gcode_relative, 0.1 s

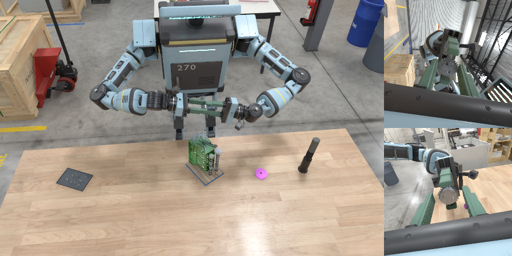R 428 -2 367, 5 98 -19, 100 -3 9, 53. L 430 14 363, -5 -98 19, -8 19 98, 37. Base. Camera 1338 -128 1191, -69 6 -72, 9 100 0

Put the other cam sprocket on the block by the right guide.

T1 G91 G1 X0.0 Y0.0 Z0.0 A0.0 B0.0 C0.0 S12.6
T2 G91 G1 X0.0 Y0.0 Z0.0 A0.0 B0.0 C0.0 S0.2
